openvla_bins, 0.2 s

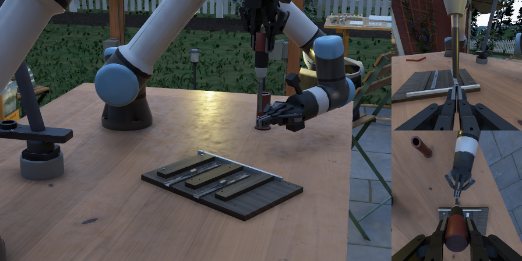R 158 -212 1493, -1 95 31, 72 22 -65, 31. L 174 -25 1569, -81 29 -51, -58 -26 77, 2. Camera 1324, 0 -95 -31

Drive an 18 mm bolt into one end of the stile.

128 129 129 128 128 128 30 128 128 128 128 128 128 0
